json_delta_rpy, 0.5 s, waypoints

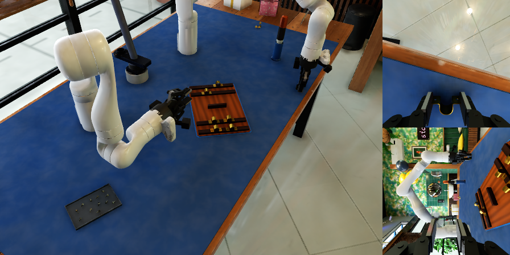R 400 -192 949, 8 100 0, 0 0 -100, 32. L 656 329 787, -1 0 -100, 29 -96 0, 41. Camera 875 -877 1617, -40 60 -70, 83 55 0

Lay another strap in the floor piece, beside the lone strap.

{"right": {"position": {"x": -0.1, "y": -0.1, "z": 0.0}, "rotation": {"roll": 0.0, "pitch": 0.0, "yaw": 0.1}}, "left": {"position": {"x": -0.3, "y": -1.2, "z": 24.2}, "rotation": {"roll": 0.1, "pitch": 0.0, "yaw": 0.0}, "grip": 0.41}}
